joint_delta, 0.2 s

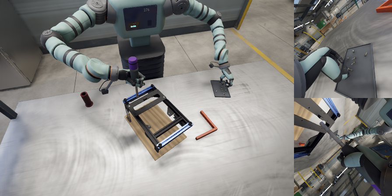R joints 75 62 -67 92 -35 44 -1, 568 -68 310, 70 69 -19, -72 67 -20, 0, tips 30 55 84, 16 28 62, 5 27 61. L joints -7 66 -12 104 34 -44 78, 418 476 18, 17 -8 -98, -90 -41 -12, 5, tips 15 -27 90, 15 -52 92, 5 -37 62. Torso joints 254. Base. Camera 993 -133 744, -63 10 -77, 20 98 -4

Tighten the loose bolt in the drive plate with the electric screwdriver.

R463517516469500559439500t498505498i502509482m500512484 L500500500500500500500501t500500500i500501500m500500500 B500500500
